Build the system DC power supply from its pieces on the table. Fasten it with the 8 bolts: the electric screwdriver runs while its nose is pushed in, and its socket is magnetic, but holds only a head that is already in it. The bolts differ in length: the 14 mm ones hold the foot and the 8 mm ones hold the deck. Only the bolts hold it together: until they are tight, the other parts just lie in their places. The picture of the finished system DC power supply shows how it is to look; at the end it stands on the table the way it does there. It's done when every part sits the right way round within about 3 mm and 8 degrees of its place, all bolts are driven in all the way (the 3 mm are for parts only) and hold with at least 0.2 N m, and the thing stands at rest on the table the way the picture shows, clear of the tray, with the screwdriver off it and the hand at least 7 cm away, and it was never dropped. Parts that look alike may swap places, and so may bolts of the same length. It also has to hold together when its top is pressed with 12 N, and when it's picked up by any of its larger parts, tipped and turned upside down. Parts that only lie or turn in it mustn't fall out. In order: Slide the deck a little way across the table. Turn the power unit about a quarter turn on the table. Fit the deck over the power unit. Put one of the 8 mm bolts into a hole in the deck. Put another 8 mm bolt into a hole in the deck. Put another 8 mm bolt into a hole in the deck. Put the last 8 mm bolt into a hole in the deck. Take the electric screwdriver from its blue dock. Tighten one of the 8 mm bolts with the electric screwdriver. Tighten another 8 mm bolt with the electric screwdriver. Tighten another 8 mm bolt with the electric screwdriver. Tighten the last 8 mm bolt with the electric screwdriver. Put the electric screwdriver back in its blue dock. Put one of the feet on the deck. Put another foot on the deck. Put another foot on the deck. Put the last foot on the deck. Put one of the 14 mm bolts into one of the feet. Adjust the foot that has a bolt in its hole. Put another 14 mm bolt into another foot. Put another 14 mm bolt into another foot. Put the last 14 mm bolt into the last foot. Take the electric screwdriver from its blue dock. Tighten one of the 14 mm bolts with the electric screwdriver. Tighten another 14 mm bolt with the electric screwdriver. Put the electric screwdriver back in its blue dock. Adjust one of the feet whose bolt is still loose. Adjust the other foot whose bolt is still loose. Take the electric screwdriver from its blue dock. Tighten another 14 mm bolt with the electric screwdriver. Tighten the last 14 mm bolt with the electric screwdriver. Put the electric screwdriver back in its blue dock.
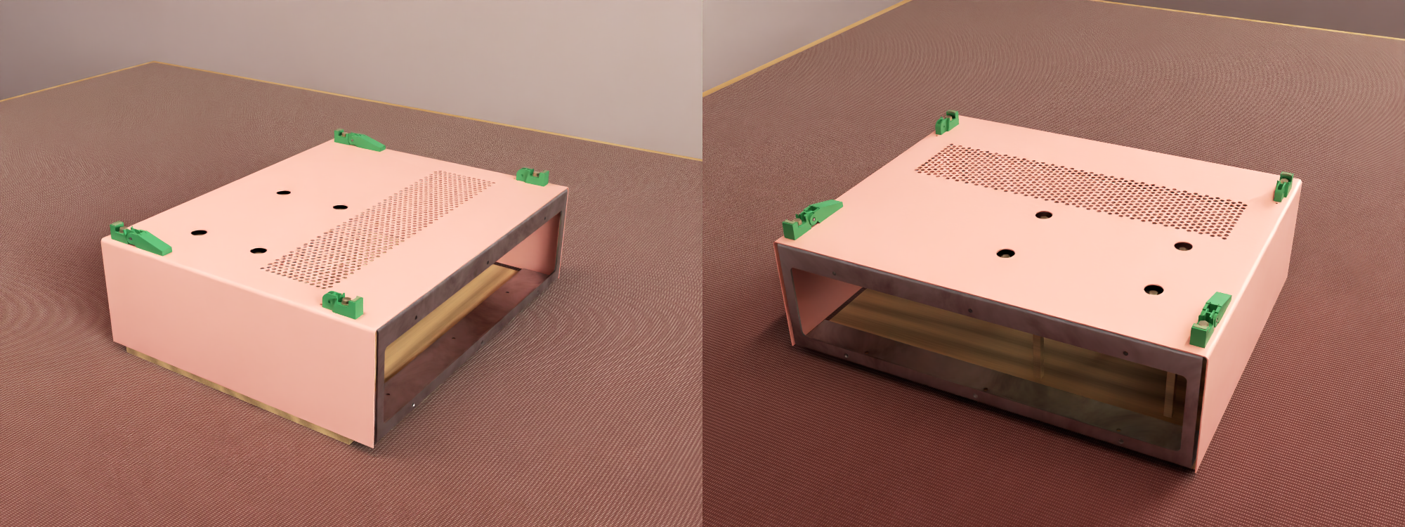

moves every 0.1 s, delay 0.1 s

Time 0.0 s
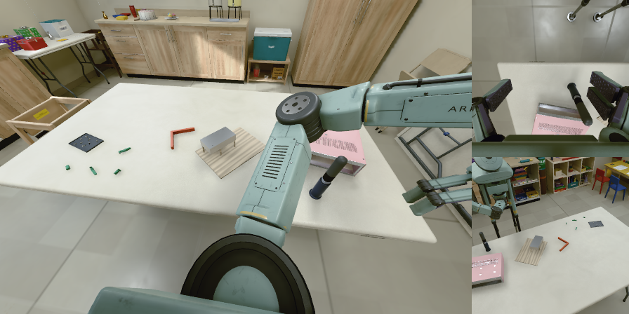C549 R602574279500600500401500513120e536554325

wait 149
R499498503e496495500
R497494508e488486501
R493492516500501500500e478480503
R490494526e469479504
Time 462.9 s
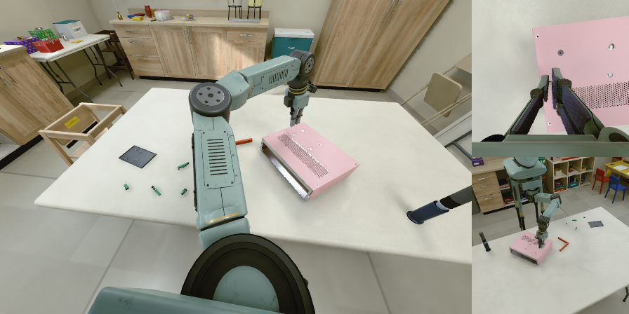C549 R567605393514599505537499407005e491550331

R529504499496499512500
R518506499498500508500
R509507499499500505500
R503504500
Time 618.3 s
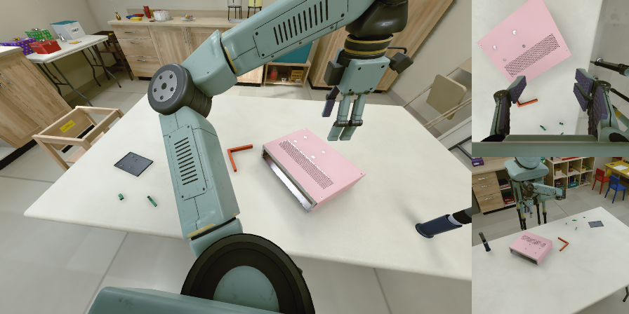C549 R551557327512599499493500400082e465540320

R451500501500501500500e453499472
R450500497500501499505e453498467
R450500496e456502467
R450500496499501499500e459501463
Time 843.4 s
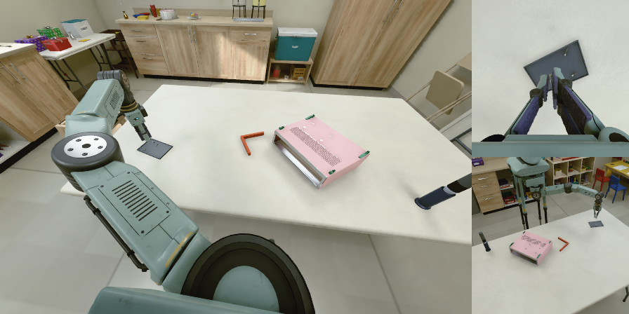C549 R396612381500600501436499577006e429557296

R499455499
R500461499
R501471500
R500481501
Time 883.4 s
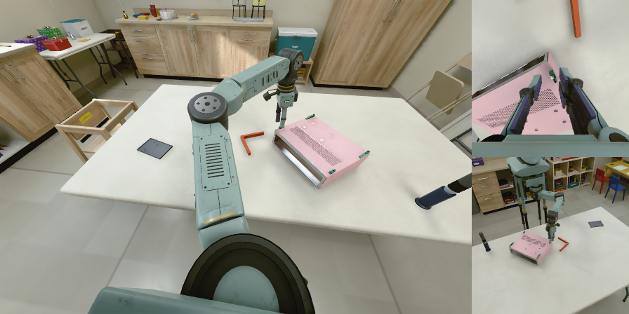C549 R550606396511599499509500600030e482557331

R501500500501531501500
R501500500501532502503
R501500500501531502500
R501500500500531501505
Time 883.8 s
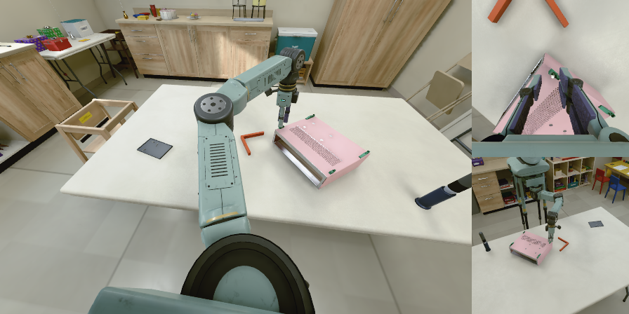C549 R550606396507600496553500585032e486558332

R501500501501532501500
R501501501501532501500
R501500501501531501500
R502500501501532500504
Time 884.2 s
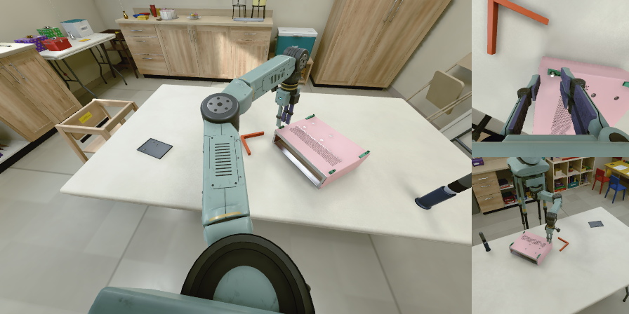C549 R550606396504600494587500550035e490558333

R502500501502532500500
R501500501502532500500
R501499500501532500500
R501499500501532500503
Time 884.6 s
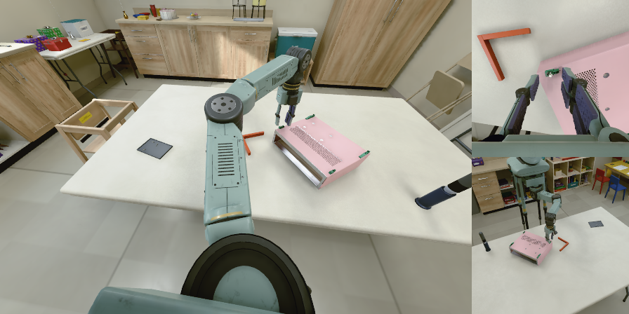C549 R551606396501600495600499503039e491559333

R501500500502531500500
R501500500502532500500
R501500501501532500500
R502500500501531499500
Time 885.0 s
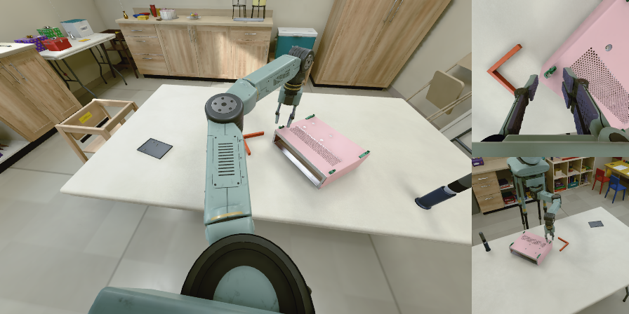C549 R552606396499600498590500456042e491559333

R502500500501532499500
R501500501501531499504
R501499501501525499500
R501499500501518500500
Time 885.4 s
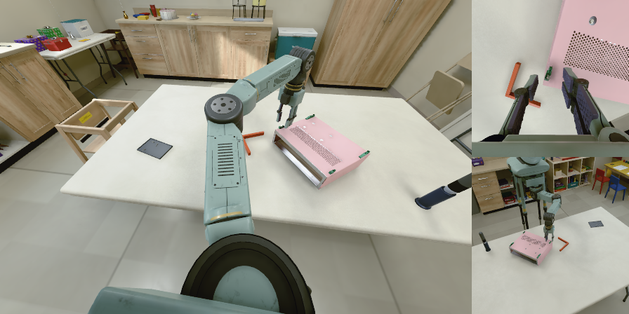C549 R552606397500600499560499420045e490559333

R500500500500510500497
R500500500
R500500500500500500500
hold
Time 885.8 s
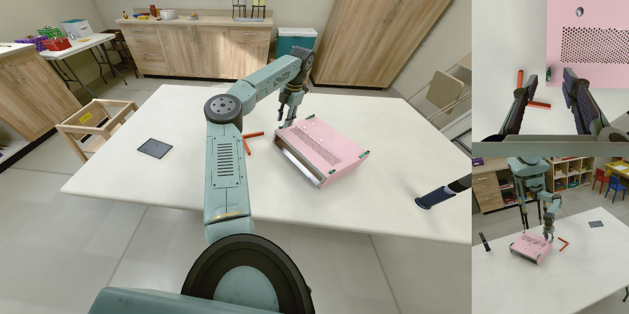C549 R553606397500600499549499413044e490559333

hold
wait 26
R500501500500500500495
R500505501
R500510501
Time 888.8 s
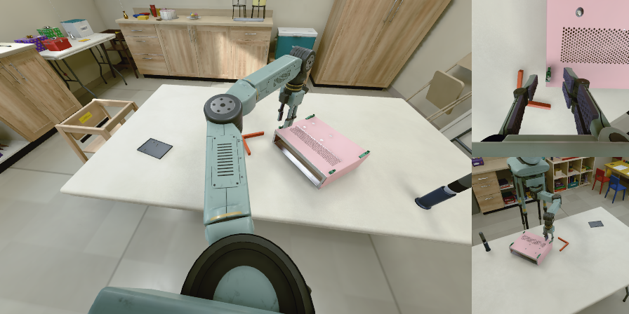C549 R553606397500600500549500413042e490560333

R501511501
R500510500
R500509500
R500508500
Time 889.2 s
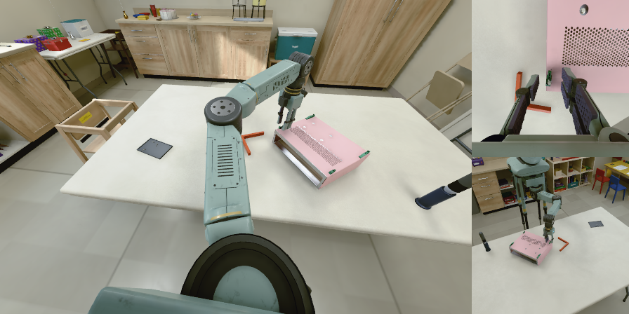C549 R553611397500600500549500413039e490562333

hold
R500501500
R500500500
hold
hold
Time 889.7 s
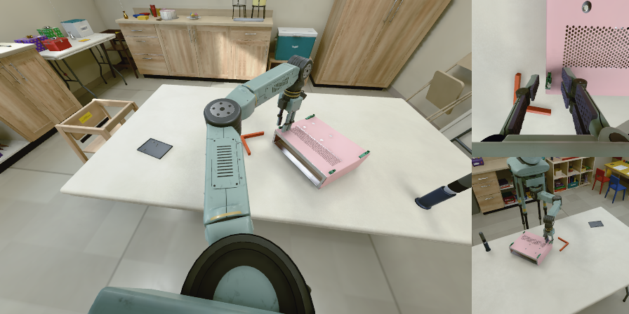C549 R553612397500600500549500413039e490562333

hold
R500500500500500500491
hold
hold
hold
